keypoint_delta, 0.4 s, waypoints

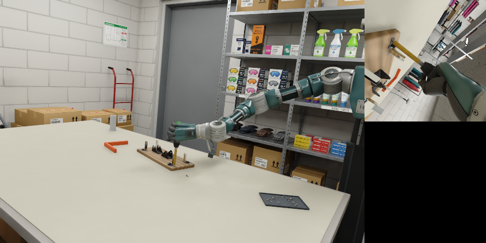R -34 277 1211, -67 11 74, -73 10 -68, 0, tips 35 64 103, 20 38 67, 6 36 67, -9 33 63, -22 31 60. Base. Camera 420, 2 18 98, 100 -9 0

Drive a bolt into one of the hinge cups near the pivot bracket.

R501504500499499499499499499t499501499i500509489m500508493r499511491l501509488 B500500500
